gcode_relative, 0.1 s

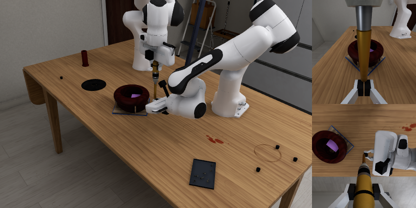R 438 203 314, 1 0 -100, 0 100 0, 29. L 439 216 137, 0 -96 -29, -100 0 0, 2. Camera 1236 1090 859, -57 -63 -53, -75 66 3

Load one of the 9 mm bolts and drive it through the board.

T1 G91 G1 X0.0 Y0.0 Z0.0 A0.0 B0.0 C0.0 S0.0
T2 G91 G1 X0.0 Y0.0 Z0.0 A0.0 B0.0 C0.0 S17.7
